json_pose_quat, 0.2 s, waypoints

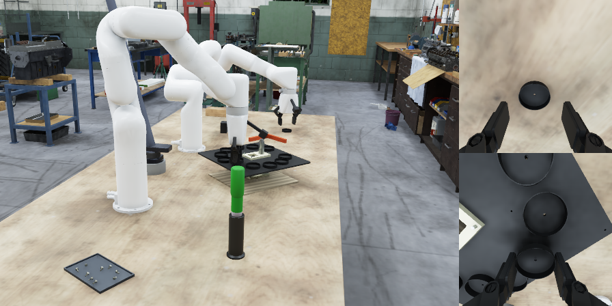R 348 -93 122, 0 0 -100, 7 -100 0, 51. L 453 776 56, 0 0 -100, -87 -50 0, 71. Camera 630 -1581 596, -19 94 -29, 98 21 2
{"right": {"position": [0.348, -0.093, 0.122], "rotation": [0.002, -0.999, -0.037, -0.002], "gripper": 0.051}, "left": {"position": [0.453, 0.776, 0.056], "rotation": [0.001, -0.866, 0.500, 0.001], "gripper": 0.071}}

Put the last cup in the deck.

{"right": {"position": [0.348, -0.093, 0.120], "gripper": 0.042}, "left": {"position": [0.453, 0.777, 0.050], "gripper": 0.074}}
